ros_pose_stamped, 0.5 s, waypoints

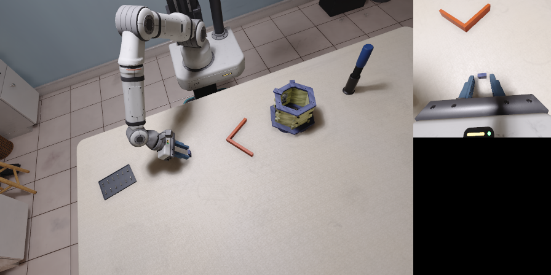R 533 -168 31, 11 60 -79, 98 -18 0, 35. Base. Camera 1062 -42 937, -53 -2 -85, 23 96 -17
pose: {position: {x: 0.5325, y: -0.1675, z: 0.0314}, orientation: {x: -0.725, y: -0.608, z: -0.250, w: 0.207}}
gripper: {position: 0.0348}
base: {forward: 0.0000, left: 0.0000, turn_left: 0.000}

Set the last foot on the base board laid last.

pose: {position: {x: 0.5334, y: -0.1660, z: 0.0263}, orientation: {x: -0.725, y: -0.608, z: -0.250, w: 0.207}}
